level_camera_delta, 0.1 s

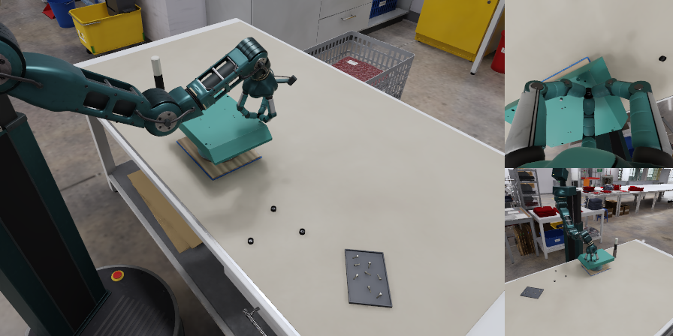R 24 656 952, -1 100 0, -37 0 -93, 11, tips 0 -14 135, 12 7 135, -11 7 135. Base. Camera 813, 0 67 74, 100 -1 0

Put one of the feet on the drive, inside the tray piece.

R500509506500499500489t500504497i493495495m506495495 B500500500
